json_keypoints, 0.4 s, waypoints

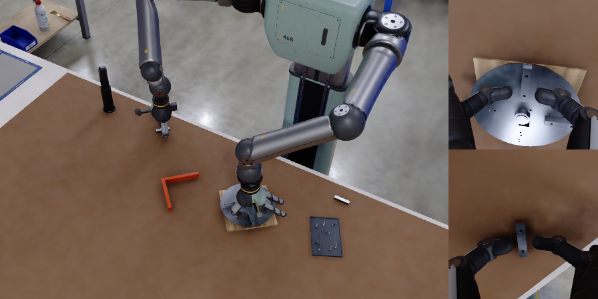R 313 -447 7, -7 -7 -100, -69 -72 10, 22, tips 0 -21 129, 23 98 133, 0 18 130, -23 95 135. L 520 42 39, -6 8 -99, 63 -77 -10, 27, tips 0 23 129, 23 -98 133, 0 -21 131, -23 -103 129. Base. Camera 1501 451 1477, -60 -32 -73, -49 87 2
{"right": {"points": [321.0, -439.0, 126.6, 326.9, -432.3, 5.1, 298.3, -462.4, 9.2], "thumb": [0.0, -21.0, 128.5], "index": [23.0, 98.3, 132.5], "middle": [0.0, 18.4, 129.8], "ring": [-23.0, 95.5, 135.3]}, "left": {"points": [527.7, 33.0, 158.8, 534.9, 24.5, 37.1, 505.4, 60.2, 41.7], "thumb": [0.0, 23.3, 129.2], "index": [23.0, -97.9, 133.3], "middle": [0.0, -20.9, 131.1], "ring": [-23.0, -102.7, 129.1]}, "base": [0.0, 0.0, 0.000]}

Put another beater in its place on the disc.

{"right": {"points": [319.9, -439.4, 121.1, 325.5, -433.1, -0.3, 297.6, -462.4, 3.7], "thumb": [0.0, -18.5, 128.9], "index": [23.0, 102.3, 128.9], "middle": [0.0, 16.6, 130.6], "ring": [-23.0, 102.6, 129.5]}, "left": {"points": [527.6, 33.1, 158.9, 534.8, 24.7, 37.1, 505.4, 60.3, 41.8], "thumb": [0.0, 23.1, 129.2], "index": [23.0, -102.5, 128.6], "middle": [0.0, -21.0, 131.0], "ring": [-23.0, -102.8, 129.4]}}
